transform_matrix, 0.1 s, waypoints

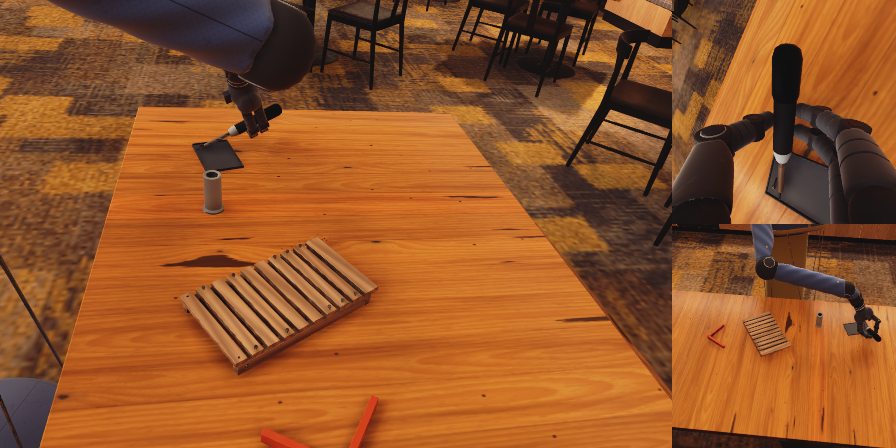R 797 260 71, 35 43 -83, 10 -90 -42, 23, tips 0 -23 176, 15 22 178, -15 23 178. Base. Camera 274 -962 708, 46 67 -58, 86 -50 10
matrix: 0.932 0.100 0.347 0.797 -0.062 -0.902 0.428 0.260 0.356 -0.421 -0.834 0.071; gripper: 0.023; thumb: 0.000 -0.023 0.176; index: 0.015 0.022 0.178; middle: -0.015 0.023 0.178
base: 0.000 0.000 0.000

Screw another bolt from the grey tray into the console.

matrix: 0.932 0.100 0.348 0.794 -0.063 -0.901 0.428 0.261 0.356 -0.421 -0.834 0.069; gripper: 0.008; thumb: 0.000 -0.002 0.168; index: 0.015 0.003 0.171; middle: -0.015 0.006 0.172
